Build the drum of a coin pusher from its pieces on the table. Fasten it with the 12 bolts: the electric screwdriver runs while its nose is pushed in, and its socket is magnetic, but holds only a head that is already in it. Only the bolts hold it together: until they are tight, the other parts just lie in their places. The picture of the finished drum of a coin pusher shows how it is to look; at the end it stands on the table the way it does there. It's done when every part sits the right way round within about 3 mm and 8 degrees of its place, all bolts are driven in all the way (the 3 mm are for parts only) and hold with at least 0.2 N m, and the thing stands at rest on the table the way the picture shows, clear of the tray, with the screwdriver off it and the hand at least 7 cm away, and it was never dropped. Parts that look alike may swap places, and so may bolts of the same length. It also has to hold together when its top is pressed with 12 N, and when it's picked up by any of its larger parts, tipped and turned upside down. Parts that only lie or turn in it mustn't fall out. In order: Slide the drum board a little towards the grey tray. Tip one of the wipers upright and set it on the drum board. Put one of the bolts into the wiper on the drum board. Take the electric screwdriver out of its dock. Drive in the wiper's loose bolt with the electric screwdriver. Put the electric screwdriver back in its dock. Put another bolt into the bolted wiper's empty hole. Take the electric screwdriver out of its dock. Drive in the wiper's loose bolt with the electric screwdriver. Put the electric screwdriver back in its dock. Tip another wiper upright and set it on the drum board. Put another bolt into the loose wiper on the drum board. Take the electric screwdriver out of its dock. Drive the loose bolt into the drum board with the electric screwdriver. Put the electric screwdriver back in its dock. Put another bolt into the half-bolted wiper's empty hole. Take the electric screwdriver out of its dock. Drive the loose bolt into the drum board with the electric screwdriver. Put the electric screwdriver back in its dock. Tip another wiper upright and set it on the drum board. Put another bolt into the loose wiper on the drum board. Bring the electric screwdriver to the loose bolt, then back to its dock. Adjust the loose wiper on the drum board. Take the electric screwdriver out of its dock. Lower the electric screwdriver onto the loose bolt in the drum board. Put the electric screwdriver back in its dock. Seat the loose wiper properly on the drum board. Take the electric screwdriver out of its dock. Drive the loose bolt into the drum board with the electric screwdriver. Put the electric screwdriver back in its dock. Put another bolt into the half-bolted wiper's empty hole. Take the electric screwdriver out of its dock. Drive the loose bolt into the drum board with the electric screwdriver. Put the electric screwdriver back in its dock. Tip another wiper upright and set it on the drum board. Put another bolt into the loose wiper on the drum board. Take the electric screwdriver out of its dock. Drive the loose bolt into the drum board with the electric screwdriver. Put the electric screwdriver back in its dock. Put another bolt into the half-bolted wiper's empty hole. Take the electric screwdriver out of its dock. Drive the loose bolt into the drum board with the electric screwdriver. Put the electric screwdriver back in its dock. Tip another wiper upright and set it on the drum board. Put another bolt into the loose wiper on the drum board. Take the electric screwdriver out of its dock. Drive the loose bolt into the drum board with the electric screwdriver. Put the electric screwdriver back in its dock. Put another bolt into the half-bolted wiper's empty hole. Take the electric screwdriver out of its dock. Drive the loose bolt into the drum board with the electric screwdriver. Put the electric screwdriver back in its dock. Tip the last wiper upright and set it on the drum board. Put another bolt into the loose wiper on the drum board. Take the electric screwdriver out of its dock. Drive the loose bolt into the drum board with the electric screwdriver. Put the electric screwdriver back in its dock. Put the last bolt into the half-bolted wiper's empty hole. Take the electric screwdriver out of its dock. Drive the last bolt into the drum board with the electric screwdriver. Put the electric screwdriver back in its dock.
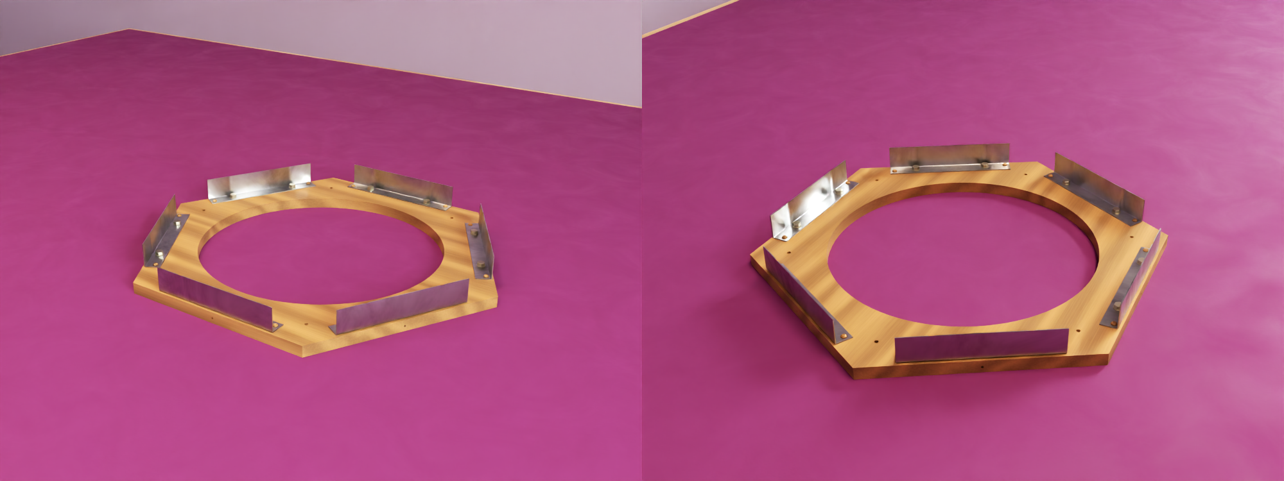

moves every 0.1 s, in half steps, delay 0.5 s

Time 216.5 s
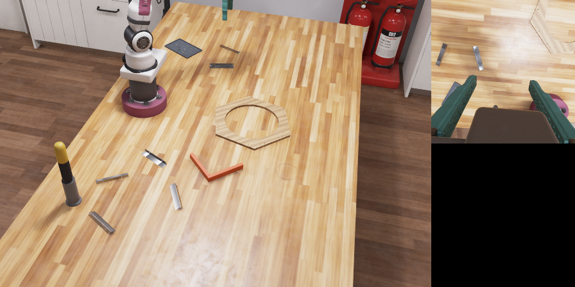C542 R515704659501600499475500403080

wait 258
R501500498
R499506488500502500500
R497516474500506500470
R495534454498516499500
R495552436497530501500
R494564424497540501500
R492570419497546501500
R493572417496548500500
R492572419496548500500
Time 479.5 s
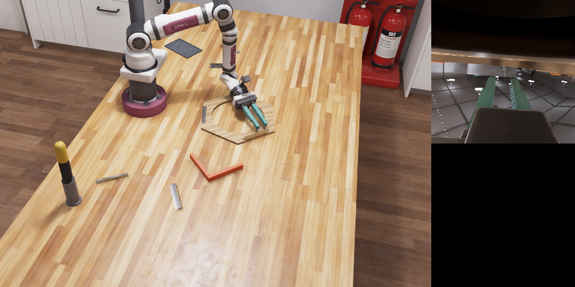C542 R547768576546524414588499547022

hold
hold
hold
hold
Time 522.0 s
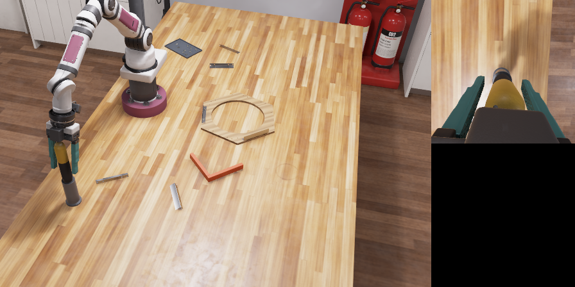C542 R395744492491596474405499531056

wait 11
R503498512
R510496531
R519496558
R529494580
R554494563
R586494525
R607498504
R614500507
R613502518501496498500
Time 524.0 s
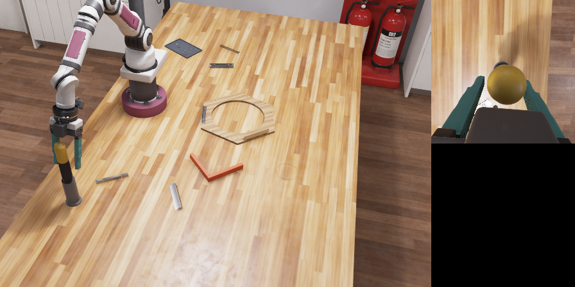C542 R397743500491596473405499531056

R612506526502492496500
R609508536503488495500
R607508544503484493460
R603508553504482491460
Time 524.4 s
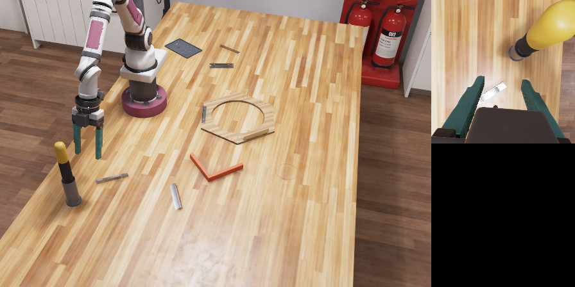C542 R415742506490596473405499531056

R601510559504482491460
R598512564504480491466
R594510569506480492500
R588510575508478493500
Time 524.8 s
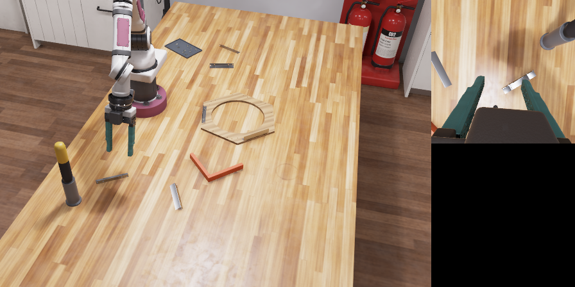C542 R437743512493596473403500525056

R585512578508478493500
R581514581508478493500
R580512584508476493500
R573512588509476495500
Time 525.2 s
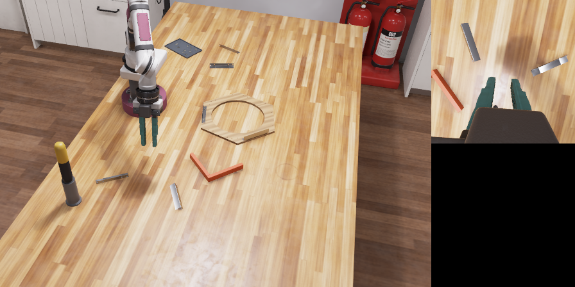C542 R457746524500597475401504513011

R570512591509476495500
R566514593511476496500
R563516596511476496500
R559514599510476498500
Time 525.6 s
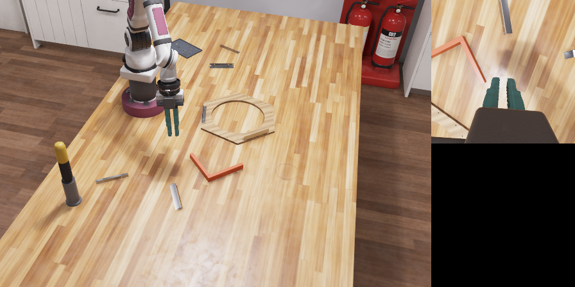C542 R474748539507597479400507498011

R558512603510476498500
R554512605512474499500
R547514606511474501500
R542514608510476502500
